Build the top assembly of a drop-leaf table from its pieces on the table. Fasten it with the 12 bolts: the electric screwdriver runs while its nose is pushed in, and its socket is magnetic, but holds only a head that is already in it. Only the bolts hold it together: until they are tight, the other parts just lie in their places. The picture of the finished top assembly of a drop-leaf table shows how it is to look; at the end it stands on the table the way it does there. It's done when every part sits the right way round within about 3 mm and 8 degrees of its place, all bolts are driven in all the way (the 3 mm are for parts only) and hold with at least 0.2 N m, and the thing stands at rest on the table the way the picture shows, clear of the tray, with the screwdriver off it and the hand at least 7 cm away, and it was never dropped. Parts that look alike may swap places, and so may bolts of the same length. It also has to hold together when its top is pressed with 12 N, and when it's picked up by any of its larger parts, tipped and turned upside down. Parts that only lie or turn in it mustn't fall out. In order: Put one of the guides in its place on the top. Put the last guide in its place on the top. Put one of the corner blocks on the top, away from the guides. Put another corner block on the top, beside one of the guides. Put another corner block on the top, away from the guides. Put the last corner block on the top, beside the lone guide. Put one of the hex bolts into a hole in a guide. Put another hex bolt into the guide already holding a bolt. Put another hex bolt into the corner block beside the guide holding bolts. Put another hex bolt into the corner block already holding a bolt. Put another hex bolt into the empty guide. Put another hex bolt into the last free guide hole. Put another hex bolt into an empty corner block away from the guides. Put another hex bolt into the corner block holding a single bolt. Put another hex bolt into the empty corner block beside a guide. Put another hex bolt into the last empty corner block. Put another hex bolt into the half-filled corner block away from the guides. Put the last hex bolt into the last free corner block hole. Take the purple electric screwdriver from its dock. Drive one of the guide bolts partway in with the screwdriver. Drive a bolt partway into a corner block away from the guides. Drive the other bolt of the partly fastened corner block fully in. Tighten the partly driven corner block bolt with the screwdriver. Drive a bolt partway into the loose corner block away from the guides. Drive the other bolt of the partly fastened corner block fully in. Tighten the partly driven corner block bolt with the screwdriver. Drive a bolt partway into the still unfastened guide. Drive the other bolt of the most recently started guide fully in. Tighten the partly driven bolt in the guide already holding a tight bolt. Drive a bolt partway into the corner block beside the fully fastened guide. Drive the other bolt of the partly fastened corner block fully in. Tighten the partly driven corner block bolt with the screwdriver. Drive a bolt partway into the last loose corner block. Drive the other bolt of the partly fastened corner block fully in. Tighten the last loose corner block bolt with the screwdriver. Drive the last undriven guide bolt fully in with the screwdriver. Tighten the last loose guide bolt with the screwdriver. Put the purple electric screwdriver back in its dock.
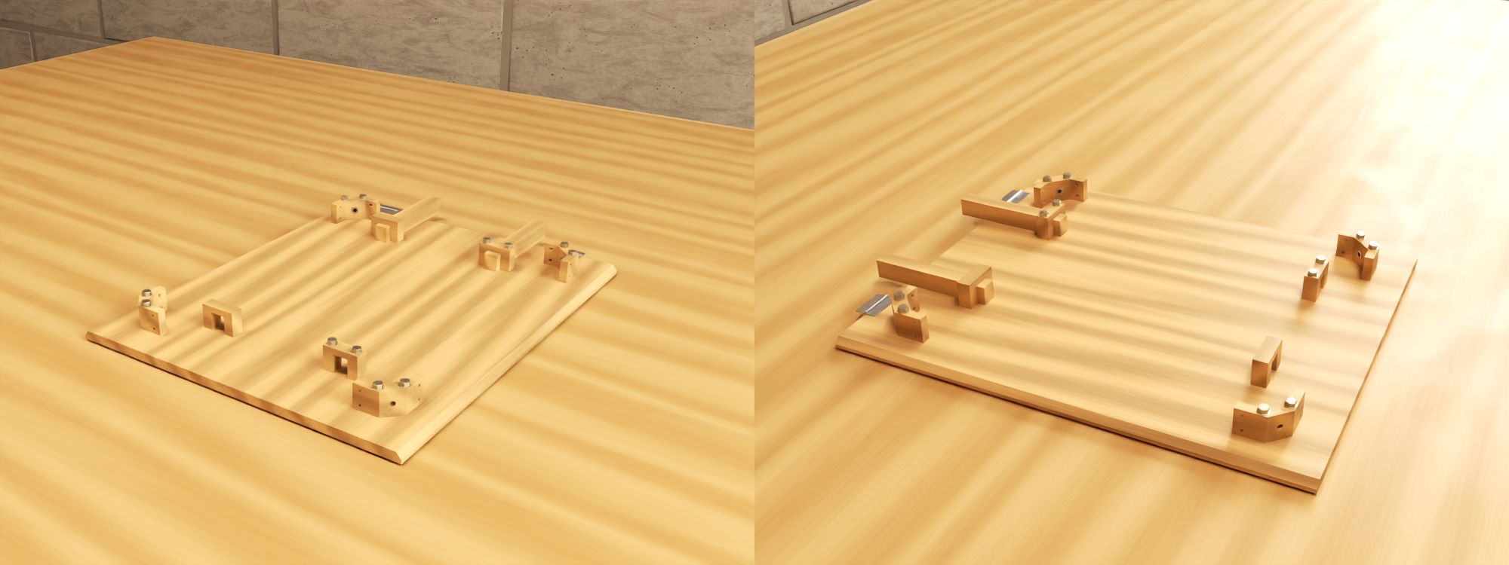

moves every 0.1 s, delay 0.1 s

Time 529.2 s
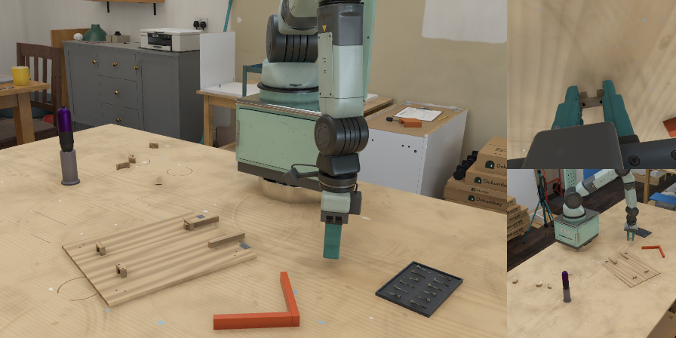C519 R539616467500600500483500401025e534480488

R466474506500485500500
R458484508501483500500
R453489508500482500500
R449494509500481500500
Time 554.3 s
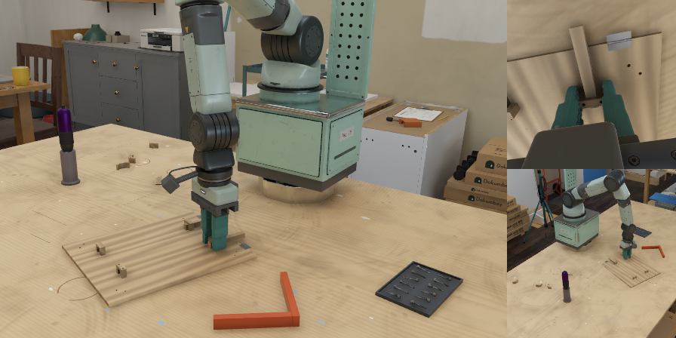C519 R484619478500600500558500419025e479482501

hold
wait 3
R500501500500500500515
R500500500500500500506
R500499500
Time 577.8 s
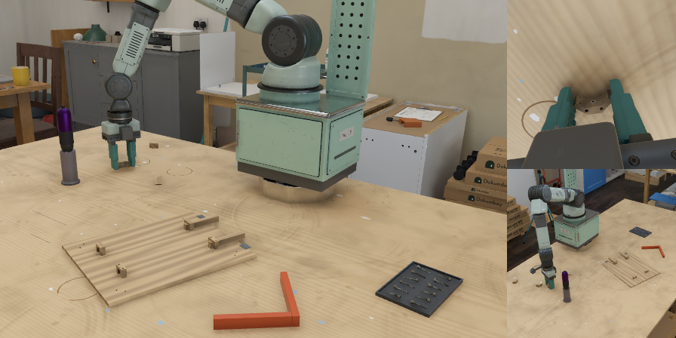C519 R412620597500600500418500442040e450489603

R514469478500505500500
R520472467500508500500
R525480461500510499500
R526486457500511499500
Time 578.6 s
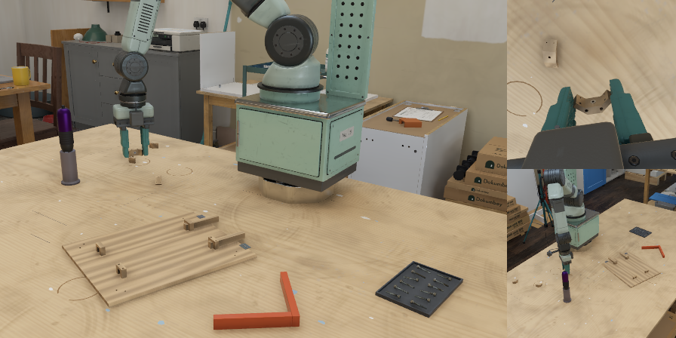C519 R428603571500600500407500462040e456469580

R529499455500511499500
R529499455500511500500
R529500454500511500500
R527501455500510500500
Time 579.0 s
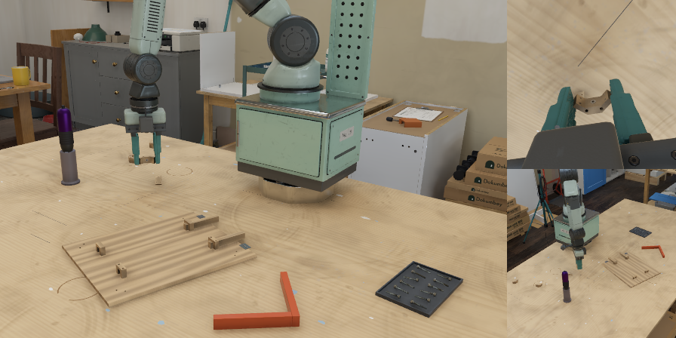C519 R439603552500600500403500477040e458465560

R527502455499510499500
R527503456499511500500
R528504456500511500500
R527505456500511500500
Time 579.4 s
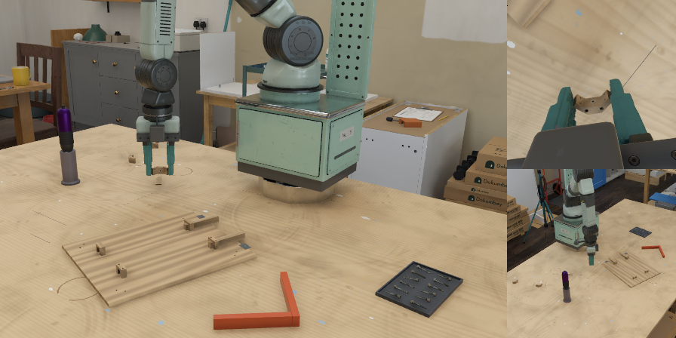C519 R450603533500600500400500492040e463464541

R528507456500511499500
R527510457500510499500
R523513463500509500500
R517515472500508500500
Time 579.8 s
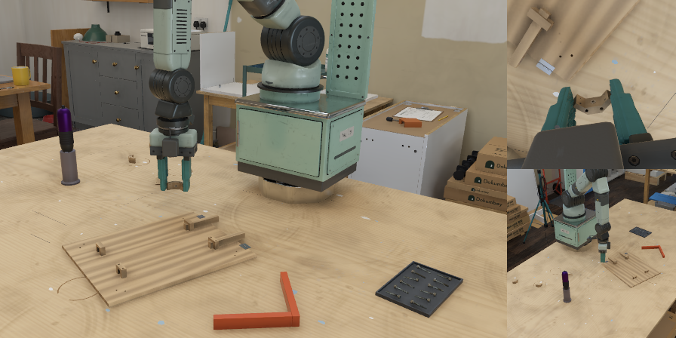C519 R461606516500600500400500508040e470467524

R510515484499505500500
R505512492499503500500
R501507497
hold
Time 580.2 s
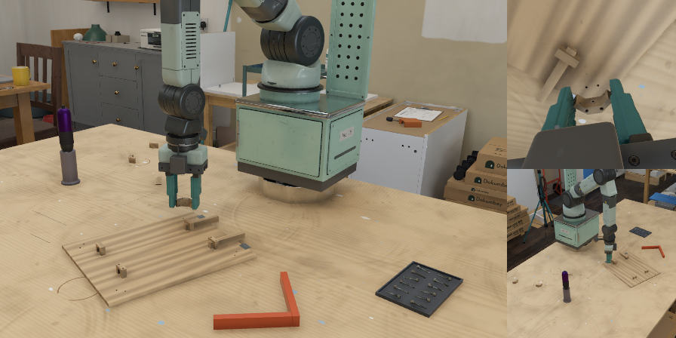C519 R466612507500600500401500516040e473472514

hold
hold
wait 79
R501501500
R501505500
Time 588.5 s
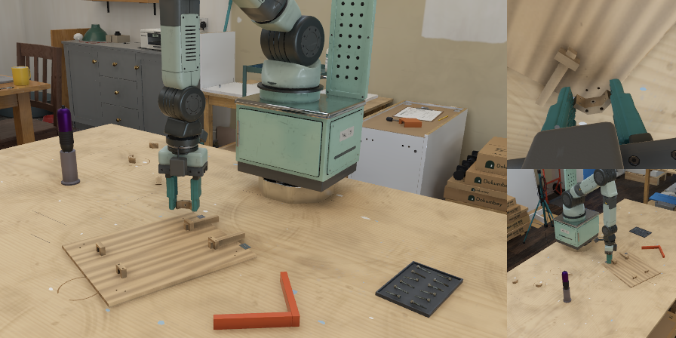C519 R466613507500600500401500516040e472473514

R501509501
R500512501
R500512500
R500508500
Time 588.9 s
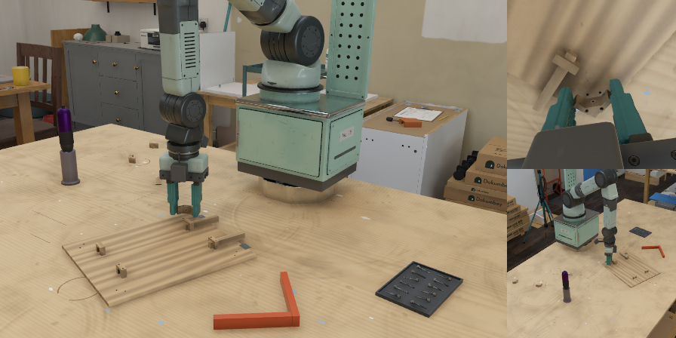C519 R466616507500600500401500516040e471476513

R500505500
hold
R499501499
hold
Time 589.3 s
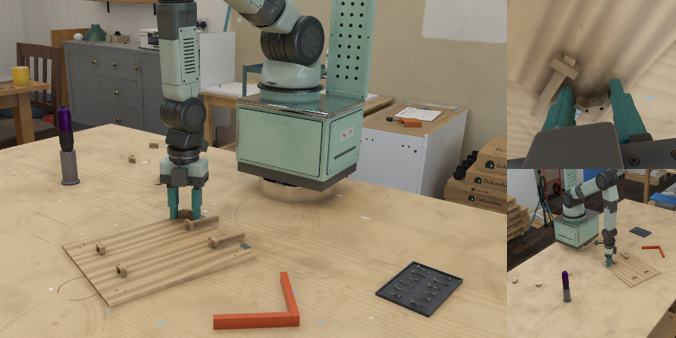C519 R466618507500600500401500516040e470478512

R500501500
hold
hold
hold
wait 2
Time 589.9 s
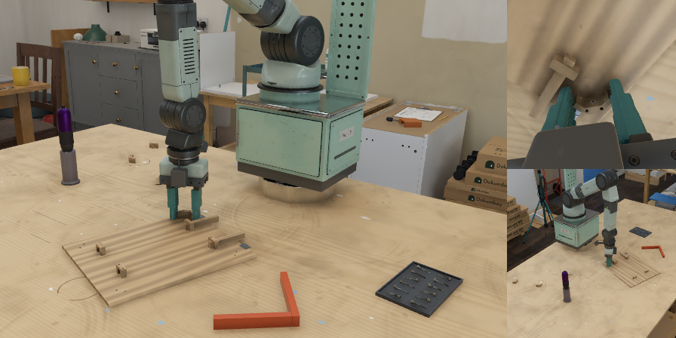C519 R466619507500600500401500516040e470478511

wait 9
R500501500
hold
R500501500
R500501500
hold
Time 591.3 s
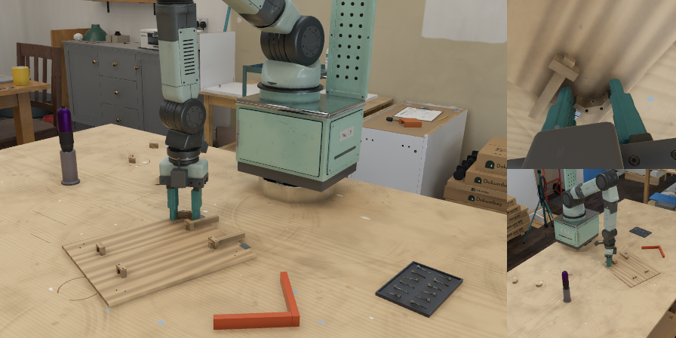C519 R466619507500600500401500516040e470479511

R500501500
R500501500
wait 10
R500501500500500500514
R500500500500500500507
hold
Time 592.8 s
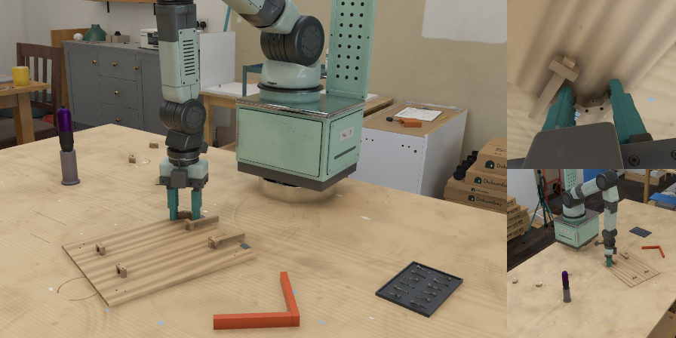C519 R466619507500600500401500516043e470479511

hold
hold
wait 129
R500496500
R500487500
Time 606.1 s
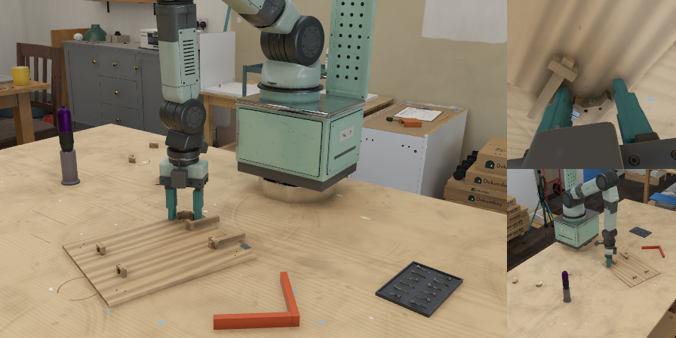C519 R466619507500600500401500516047e470479511

R498478504500501500540
R494473512500502500540
R489474523500504500540
R483478535500508500540
